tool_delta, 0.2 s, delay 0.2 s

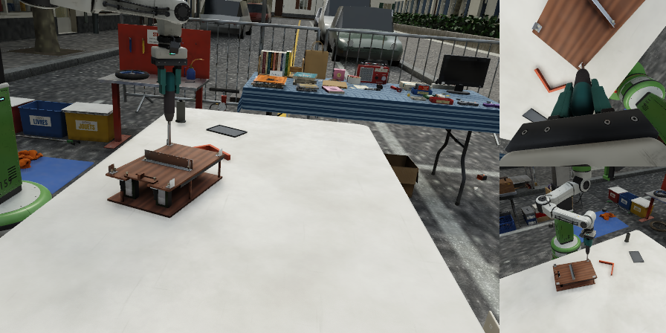R -225 250 1238, 0 100 0, -87 0 -49, 33. Base. Camera 1266, 2 36 93, 100 -7 0

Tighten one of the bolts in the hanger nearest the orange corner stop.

R499500497500500500467
